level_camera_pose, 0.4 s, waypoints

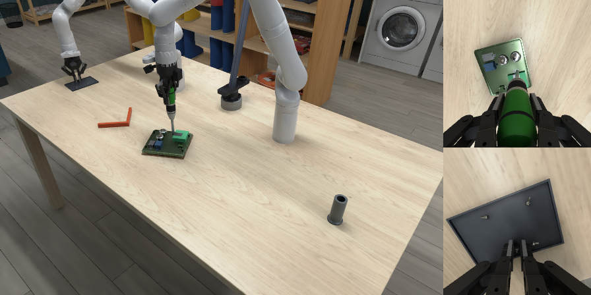R -765 800 1663, 0 100 0, -91 0 -40, 10. L -197 631 1145, -1 100 0, 41 0 91, 39. Camera 831, 0 61 80, 100 0 0
R309700666500600500409500460010 L451658536499600500541500591039

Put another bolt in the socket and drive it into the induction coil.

L451658536499600500541501591030
